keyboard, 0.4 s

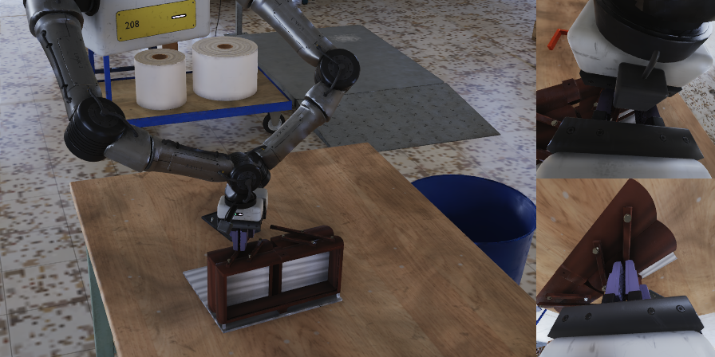R -40 995 1591, 0 100 -1, -99 0 12, 5. L -37 973 1614, -11 36 -93, -99 0 11, 33. Base. Camera 1174, 1 46 89, 100 -2 0

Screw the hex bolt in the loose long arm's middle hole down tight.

R> s1 e16 x5 L> d7 r1 s3 e16 x33
